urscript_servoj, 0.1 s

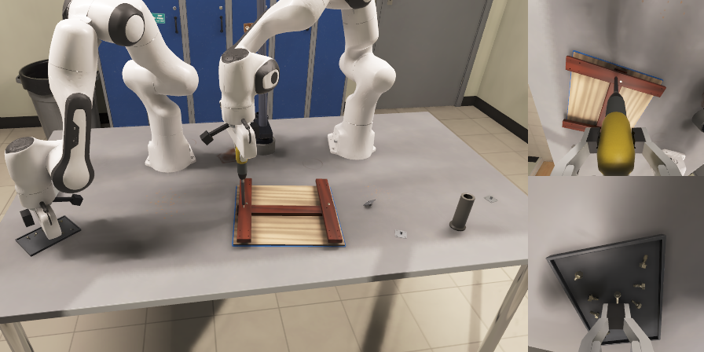R joints -22 30 -17 135 27 18 -3, 423 -695 779, 0 0 -100, 87 49 0, 0. L joints 77 18 -23 112 8 54 -30, 410 -133 989, 0 4 -100, -99 -17 0, 34. Camera 1417 -241 1576, -82 14 -55, 16 99 2
servoj([-0.3796, 0.5248, -0.2898, 2.3534, 0.4743, 0.3178, -0.0450]) # right
rq_move(255) # right
servoj([1.3413, 0.3171, -0.4092, 1.9469, 0.1323, 0.9341, -0.5296]) # left
rq_move(147) # left

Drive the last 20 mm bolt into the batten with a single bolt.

servoj([-0.3830, 0.5340, -0.2839, 2.3530, 0.4794, 0.3101, -0.0479]) # right
servoj([1.3390, 0.3211, -0.4068, 1.9495, 0.1352, 0.9273, -0.5307]) # left
rq_move(255) # left
